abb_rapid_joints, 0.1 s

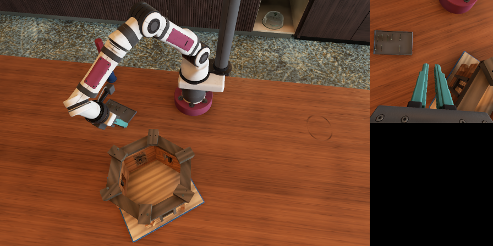R joints 39 35 90 -33 96 -42, 256 -230 166, -36 21 -91, 43 90 4, 12. Camera 707 46 936, -53 -6 -85, -12 99 0
MoveAbsJ [39.2,34.6,89.6,-32.9,95.8,-41.7], vmax, fine, tool0;
g_MoveTo 12.0;

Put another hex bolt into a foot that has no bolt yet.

MoveAbsJ [44.0,42.5,85.2,-39.9,101.2,-46.3], vmax, fine, tool0;
